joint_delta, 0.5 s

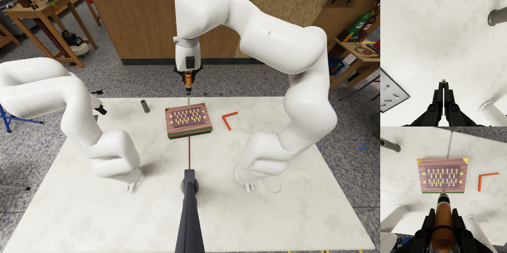R joints -10 10 60 80 -8 95 38, 421 1 411, -1 0 -100, 17 -98 0, 31. L joints -10 19 -31 111 22 69 -63, 457 583 127, -7 -30 -95, -20 -93 30, 2. Camera -91 -1 794, 53 -1 -85, -1 -100 0

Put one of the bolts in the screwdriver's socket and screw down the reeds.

R500500500498500501500469 L506443570540551612359498
